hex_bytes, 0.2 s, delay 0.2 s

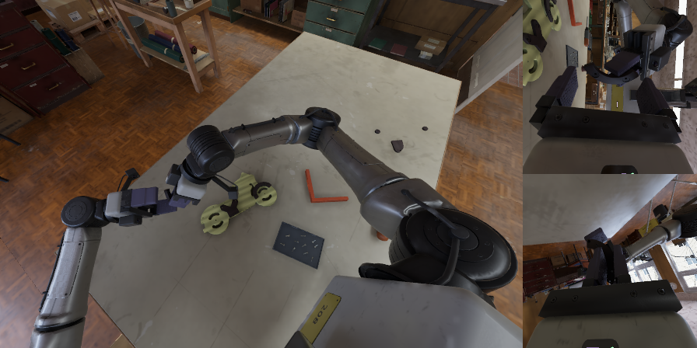R -204 415 151, -60 73 -32, 18 -27 -95, 15. L -250 428 150, 98 0 18, 2 -99 -12, 94. Base. Head -45 62. Camera 618, 0 88 47, 100 0 0

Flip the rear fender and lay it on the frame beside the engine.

800800800800800800EFB7FF800849800800800012800800800800800
